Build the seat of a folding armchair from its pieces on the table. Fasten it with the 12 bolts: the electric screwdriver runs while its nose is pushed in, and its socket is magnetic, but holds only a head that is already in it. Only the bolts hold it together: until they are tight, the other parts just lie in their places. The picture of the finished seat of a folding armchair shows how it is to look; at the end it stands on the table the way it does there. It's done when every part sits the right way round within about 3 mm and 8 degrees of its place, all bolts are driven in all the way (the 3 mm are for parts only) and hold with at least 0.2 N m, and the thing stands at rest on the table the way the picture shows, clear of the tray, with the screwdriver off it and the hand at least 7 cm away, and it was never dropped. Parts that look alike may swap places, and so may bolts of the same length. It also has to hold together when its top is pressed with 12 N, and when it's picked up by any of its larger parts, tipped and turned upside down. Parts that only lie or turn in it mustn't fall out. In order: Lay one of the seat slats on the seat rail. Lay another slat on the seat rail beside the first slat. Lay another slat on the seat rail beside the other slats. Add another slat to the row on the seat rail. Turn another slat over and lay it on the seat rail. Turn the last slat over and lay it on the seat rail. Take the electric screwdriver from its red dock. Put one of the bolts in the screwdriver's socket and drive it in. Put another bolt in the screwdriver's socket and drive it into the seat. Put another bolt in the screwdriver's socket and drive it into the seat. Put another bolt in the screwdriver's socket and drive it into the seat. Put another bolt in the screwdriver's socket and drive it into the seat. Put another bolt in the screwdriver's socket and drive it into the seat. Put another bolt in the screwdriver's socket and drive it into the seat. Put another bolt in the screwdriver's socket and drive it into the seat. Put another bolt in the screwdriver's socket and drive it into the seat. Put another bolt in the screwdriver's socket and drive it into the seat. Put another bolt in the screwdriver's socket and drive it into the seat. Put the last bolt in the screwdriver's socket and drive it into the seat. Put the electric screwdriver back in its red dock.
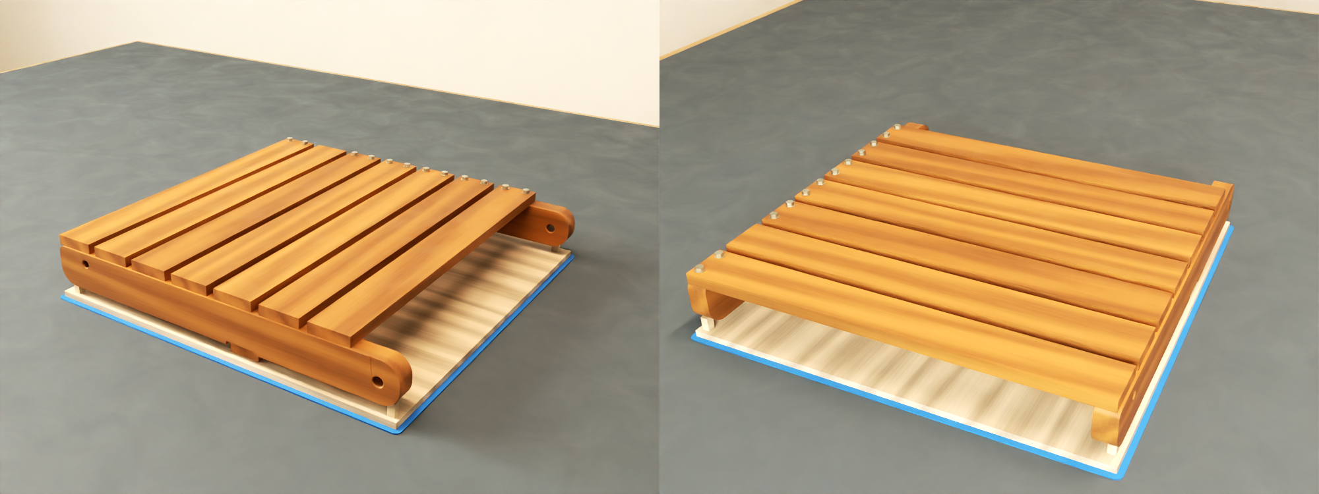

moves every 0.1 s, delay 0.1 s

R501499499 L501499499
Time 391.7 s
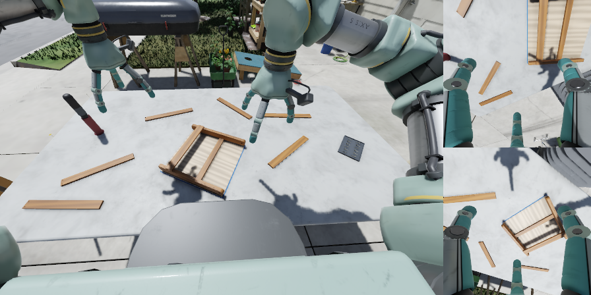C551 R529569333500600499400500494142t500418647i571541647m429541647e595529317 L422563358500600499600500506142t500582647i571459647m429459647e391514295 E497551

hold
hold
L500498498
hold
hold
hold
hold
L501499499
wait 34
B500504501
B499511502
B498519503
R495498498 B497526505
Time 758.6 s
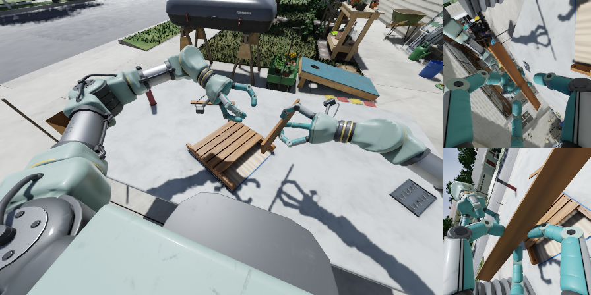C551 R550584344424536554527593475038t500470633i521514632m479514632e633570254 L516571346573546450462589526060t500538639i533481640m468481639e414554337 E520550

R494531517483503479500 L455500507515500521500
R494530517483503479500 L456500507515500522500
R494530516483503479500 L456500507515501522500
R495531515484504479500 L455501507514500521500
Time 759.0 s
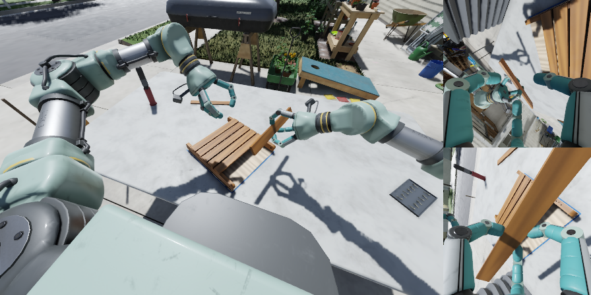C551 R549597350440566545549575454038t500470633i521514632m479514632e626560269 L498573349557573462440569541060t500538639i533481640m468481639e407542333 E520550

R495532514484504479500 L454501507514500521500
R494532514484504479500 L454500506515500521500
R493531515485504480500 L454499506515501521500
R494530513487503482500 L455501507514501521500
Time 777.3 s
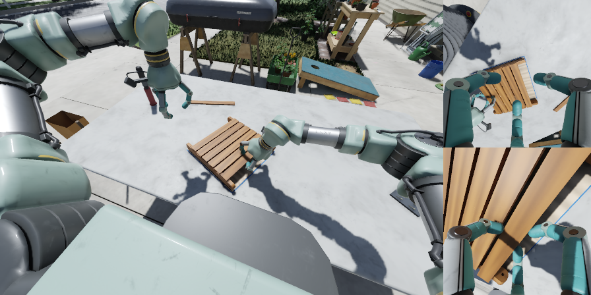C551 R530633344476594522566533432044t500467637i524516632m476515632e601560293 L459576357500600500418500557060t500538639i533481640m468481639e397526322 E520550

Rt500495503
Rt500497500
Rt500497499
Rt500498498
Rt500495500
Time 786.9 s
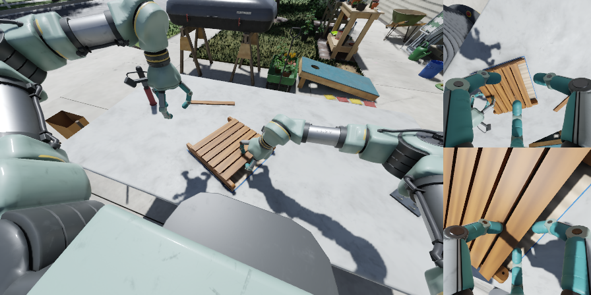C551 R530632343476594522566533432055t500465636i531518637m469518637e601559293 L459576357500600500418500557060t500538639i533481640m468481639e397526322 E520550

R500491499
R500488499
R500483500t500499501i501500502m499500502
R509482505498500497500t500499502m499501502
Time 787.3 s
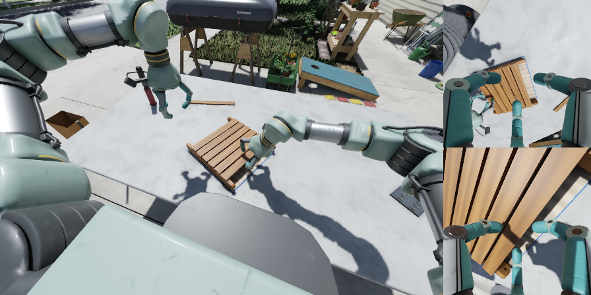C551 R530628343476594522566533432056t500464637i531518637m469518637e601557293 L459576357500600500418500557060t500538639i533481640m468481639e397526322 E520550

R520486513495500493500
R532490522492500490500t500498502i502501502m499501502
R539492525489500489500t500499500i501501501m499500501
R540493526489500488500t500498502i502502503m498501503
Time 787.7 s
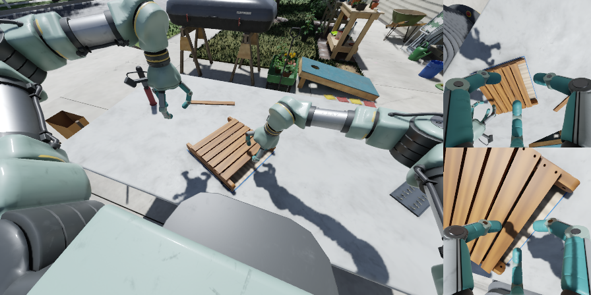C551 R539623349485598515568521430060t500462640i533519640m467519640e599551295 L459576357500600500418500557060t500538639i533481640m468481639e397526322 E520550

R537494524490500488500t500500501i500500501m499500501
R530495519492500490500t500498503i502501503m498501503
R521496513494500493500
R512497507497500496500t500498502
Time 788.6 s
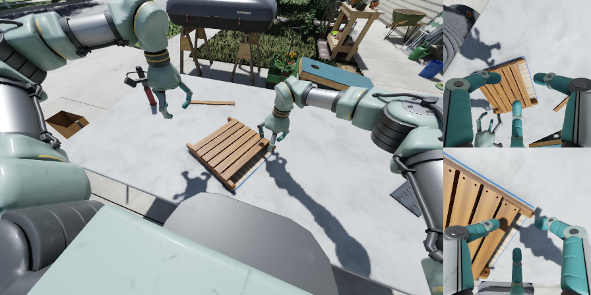C551 R554621359501600500570500429067t500459643i536521643m464521643e588545300 L459576357500600500418500557060t500538639i533481640m468481639e397526322 E520550

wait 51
R500498498i499499500m501500500
R495498495501502499500t500504500i495497499m505497499
R489498490502504498500t500506499i492495498m508495498
R478498481504507497500t500507498i490495497m510494497
R469497474505510496500t500503499i496498499m504498499
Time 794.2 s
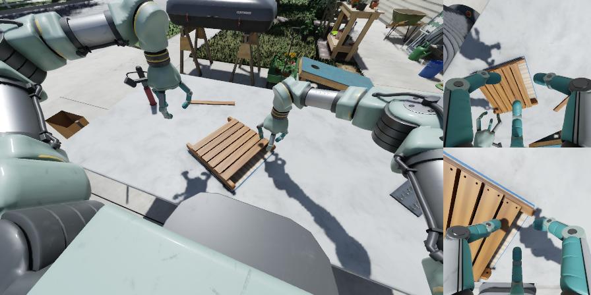C551 R552621358502600501568499427058t500462643i532518642m468518642e588544300 L459576357500600500418500557060t500538639i533481640m468481639e397526322 E520550

R461497468506512495500t500503498i496498498m504498498
R457498466507513495500t500501499i500500499m500500499
R456498465507513495500t500502498i497498498m502499498
R457497465508514495500t500500499i500500499m499500499
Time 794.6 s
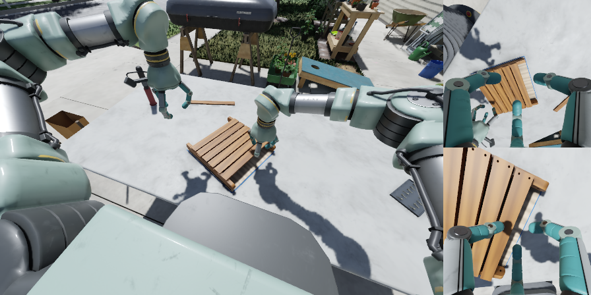C551 R539621348509599509557502418046t500467641i526515640m474515640e585541301 L459576357500600500418500557060t500538639i533481640m468481639e397526322 E520550

R457496465508514495500t500502498i498499498m502499498
R457496464508514496500i498499498m502499498
R456497464508514496500t500502498i498499498
R457499465508513496500t500502498i498499498m502499498
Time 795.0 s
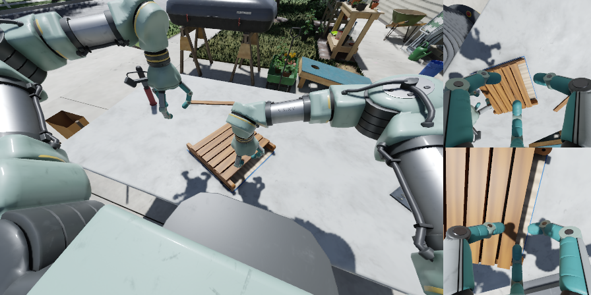C551 R522620335518597517542508410042t500469639i524514638m475514638e574538304 L459576357500600500418500557060t500538639i533481640m468481639e397526322 E520550

R463502471508511497500t500502497i498499497m502499497
R472504477506509498500t500503496i496497492m505497492
R484508486t500499497i504502497m497502497
R494512493501502500500m495503499
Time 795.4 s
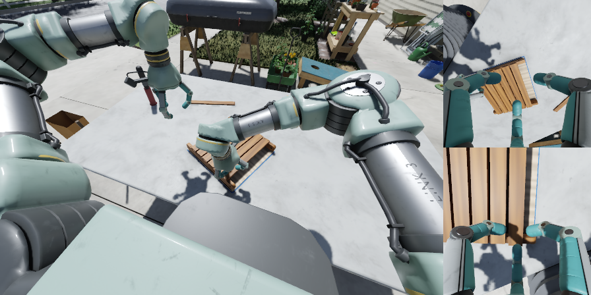C551 R508620324525594524529516406035t500472635i521512633m479512634e558538306 L459576357500600500418500557060t500538639i533481640m468481639e398526322 E520550

R499514498t500498498
R501514499t500499499
R500513498
R500512498
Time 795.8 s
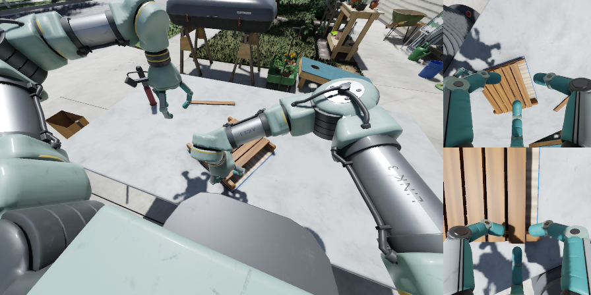C551 R506626322525594524527517405044t500470633i526515633m474515632e555542307 L459576357500600500418500557060t500538639i533481640m468481639e397526323 E520550

R500509498
R501505499
hold
hold
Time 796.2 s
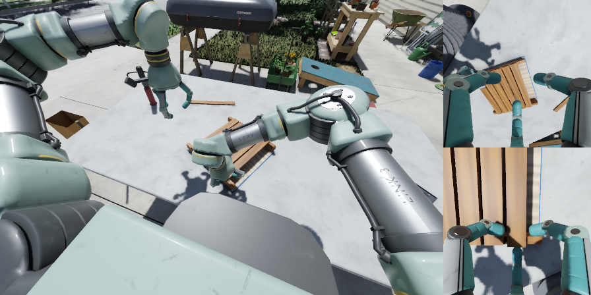C551 R506630322526594524527517405044t500469633i526515633m474515633e555545307 L459576357500600500418500557060t500538639i533481640m468481639e397526322 E520550

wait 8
R501499499
R501499500
R502499500
R502499500
hold
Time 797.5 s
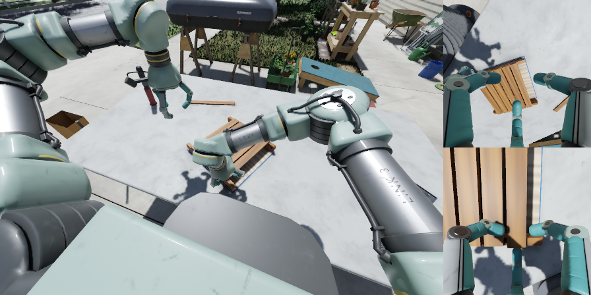C551 R507630323525594524527517405045t500469633i526515633m474515633e555545307 L459576357500600500418500557060t500538639i533481640m468481639e397526322 E520550

hold
R502499499
R502499500
R503499500
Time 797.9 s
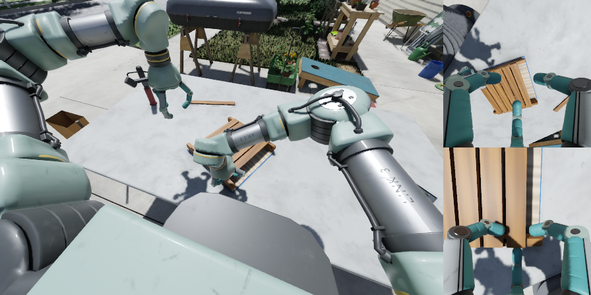C551 R507630323525594524527517405045t500469633i526515633m474515633e555545307 L459576357500600500418500557060t500538639i533481640m468481639e397526322 E520550

R502499500
R502499500
R502499500
hold
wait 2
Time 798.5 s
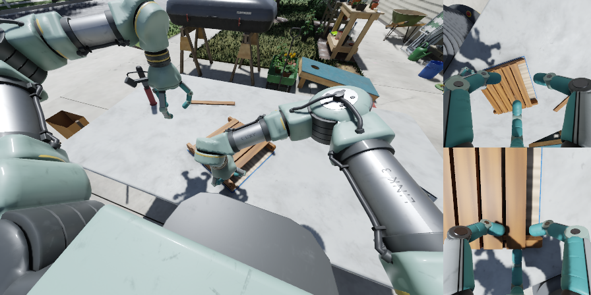C551 R508630323525594524527517405046t500469633i526515633m473516633e556545307 L459576357500600500418500557060t500538639i533481640m468481639e397526323 E520550

Rm502499500
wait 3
Rm503499500
hold
hold
Rm503498499
hold
Rm504498499
R501499499
R500498498
R499498497
R498499496
R497499496
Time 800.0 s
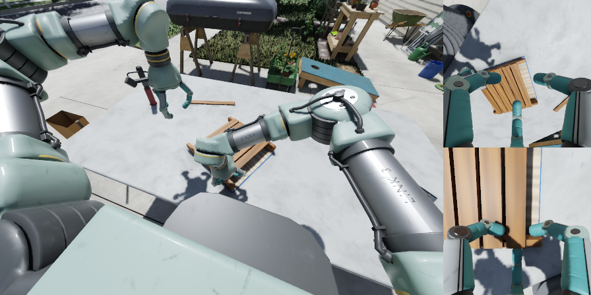C551 R507630323525594524527517405044t500469633i526515633m474515633e556545307 L459576357500600500418500557060t500538639i533481640m468481639e398526323 E520550

hold
R498497497m499501500
R499495498m498501500
R500489498
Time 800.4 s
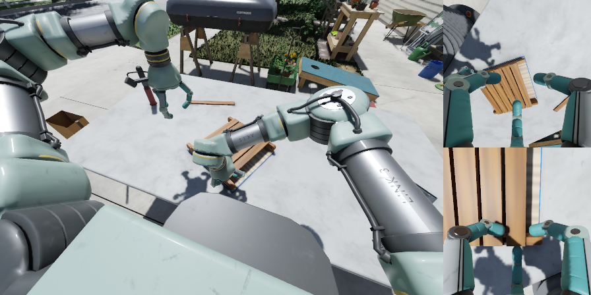C551 R506630322525594524527517405043t500469633i526515633m476514632e555545307 L459576357500600500418500557060t500538639i533481640m468481639e397526322 E520550

R501482499
R505476503499499500500t500499500i501501500m498501500
R512473509498497501500
R523471517496494502500t500497502i503502502m496502502e531485496
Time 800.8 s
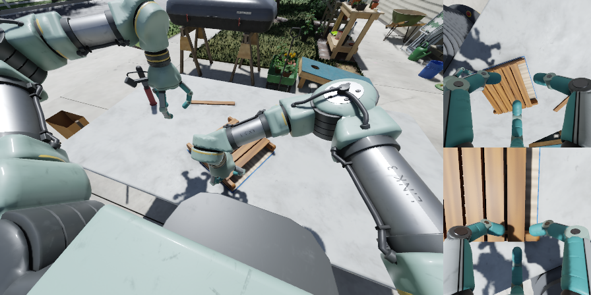C551 R507624322525594524527517405045t500469633i526515633m474515632e556541307 L459576357500600500418500557060t500538639i533481640m468481639e397526322 E520550

R533471525493490503500
R541474531492488503500t500496504i504502505m496503505
R545480535491487504500i503502504m497502504
R547487536491486505500t500497504i505503506m496503506
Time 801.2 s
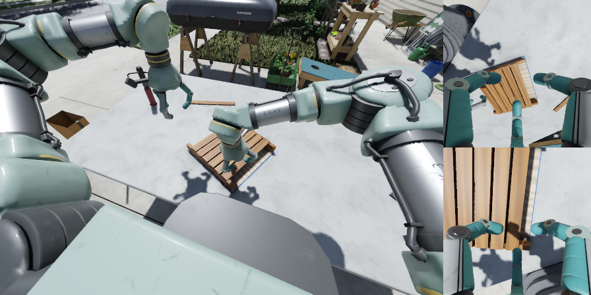C551 R518615331520596519538510408053t500466635i530517635m470517635e570535304 L459576357500600500418500557060t500538639i533481640m468481639e397526323 E520550

R548493535492486505500t500496505i503502504
R548500533492486505500t500495505i503502504m497501505
R547507532493486505500
R545514531493486506500
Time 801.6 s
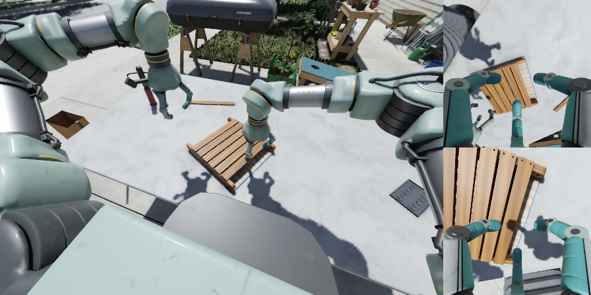C551 R535612345511599510553502415063t500461642i535520641m466520641e584535300 L459576357500600500418500557060t500538639i533481640m468481639e397526322 E520550

R543520529494487505500
R536520524495489505500
R526516517497491503500
R515509509499495502500
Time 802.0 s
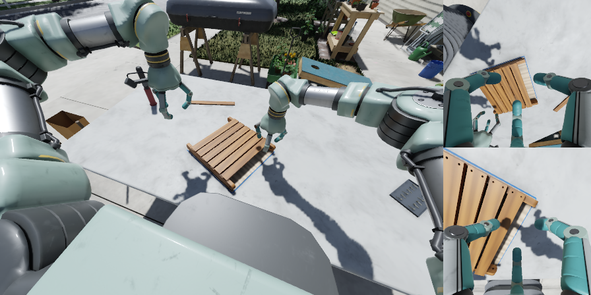C551 R551619357503600502566499425066t500459643i535521643m465520643e588542300 L459576357500600500418500557060t500538639i533481640m468481639e397526322 E520550

hold
hold
hold
hold
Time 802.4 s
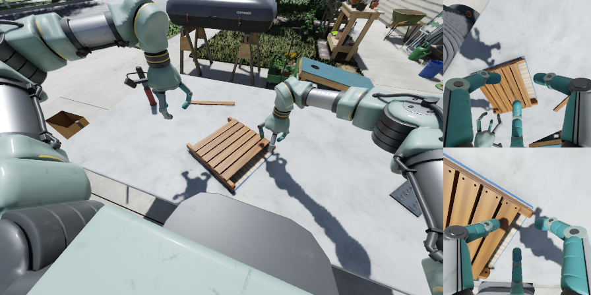C551 R554622359501600500570500428066t500459643i535521643m465520643e588545300 L459576356500600500418500557060t500538639i533481640m468481639e397526322 E520550

hold
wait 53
R501497498
R500489499
R500479500
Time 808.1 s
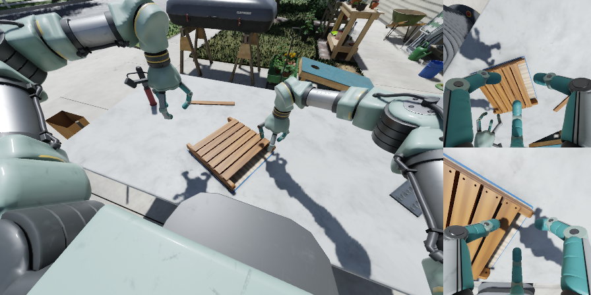C551 R554621359501600501570500428066t500459643i535521643m465520643e588545300 L459576357500600500418500557060t500538639i533481640m468481639e397526322 E520550

R500473500
R501474499
R501482498
R501491498
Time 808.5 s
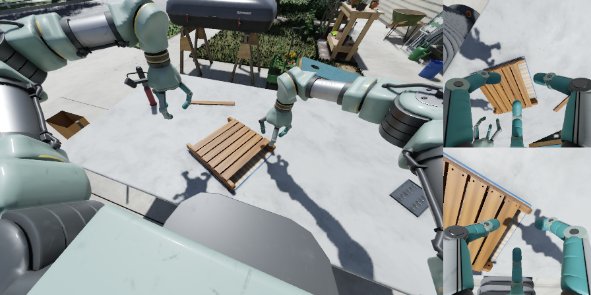C551 R554613360501600501570500428066t500459643i535521643m465520643e588539299 L459576357500600500418500557060t500538639i533481640m468481639e397526322 E520550

hold
hold
hold
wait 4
B499502505
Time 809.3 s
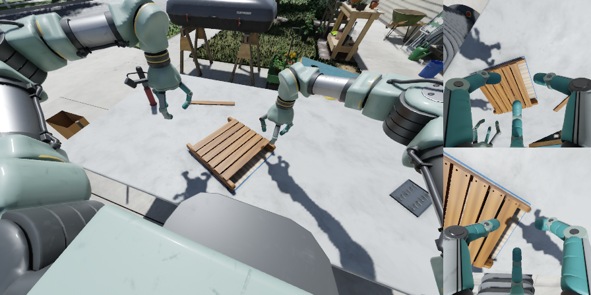C551 R555611360501600501570500428066t500459643i535521643m465520643e588538299 L459576357500600500418500557060t500538639i533481640m468481639e397526322 E520550

B496507518
B492513534
B488518548
B485523559
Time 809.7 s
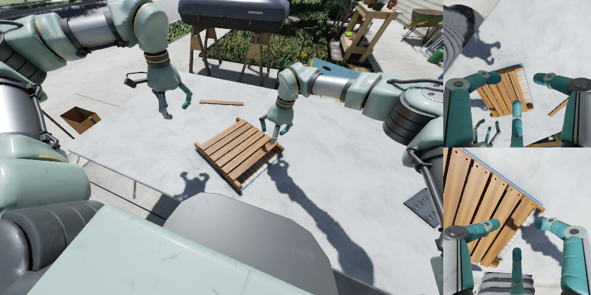C551 R554612359500600501570500428066t500459643i535521643m465520643e589538297 L458576356500600500418500557060t500538639i533481640m468481639e398526324 E520550

B484526567
B483527571
B483526570
B484524564
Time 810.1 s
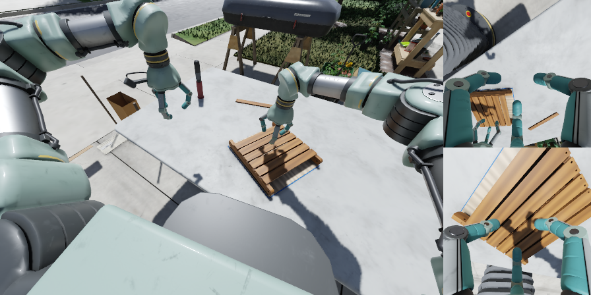C551 R554611359501600501570500428066t500459643i535521643m465520643e589538299 L458576356500600500418500557060t500538639i533481640m468481639e397526322 E520550

B486521556
B489516544
B493511529
B497505514
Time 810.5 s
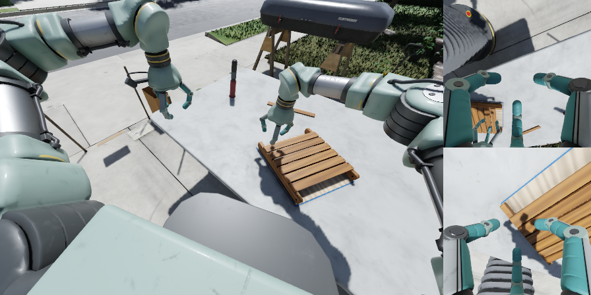C551 R555611360501600501570499428066t500459643i535521643m465520643e591538298 L459576356501600500418500557060t500538639i533481640m468481639e400526324 E520550

B501503510
B504506520
B507511536
B508515550
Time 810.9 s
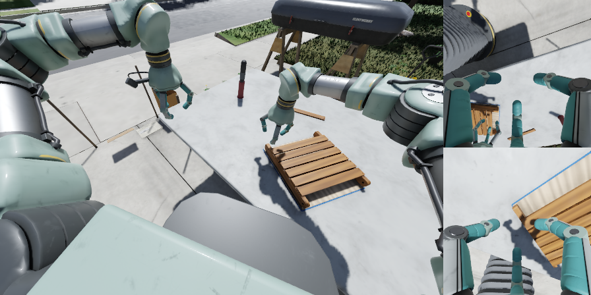C550 R554612360500600501569500428066t500459643i535521643m465520643e588538298 L459576357499600500418499557060t500538639i533481640m468481639e397526324 E520550

B509518561
B510520568
B511521570
B511520568
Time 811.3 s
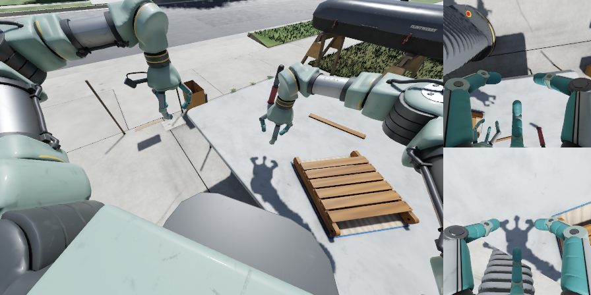C551 R554611359501600501570500428066t500459643i535521643m465520643e591538295 L458576356500600500418500557060t500538639i533481640m468481639e400526324 E520550

B510518563
B508515554
B506512541
B504508526
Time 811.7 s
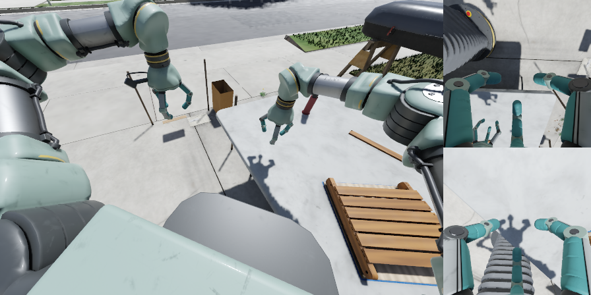C551 R555611359501600500570499428066t500459643i535521643m465520643e590538296 L459576356500600500418500557060t500538639i533481640m468481639e399526322 E520550

B503503512
B504500511
B509499523
B515499539
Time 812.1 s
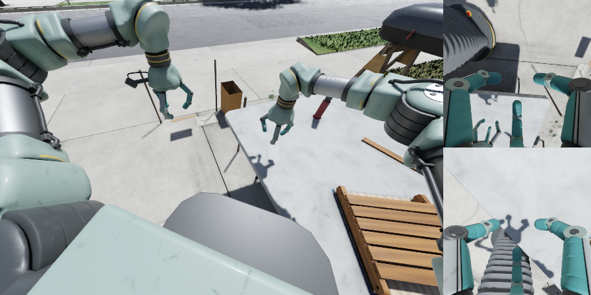C550 R555611360501600501570500428066t500459643i535521643m465520643e589538298 L459576357500600500418500557060t500538639i533481640m468481639e398526323 E520550

B520499552
B524500562
B527500569
B527500571
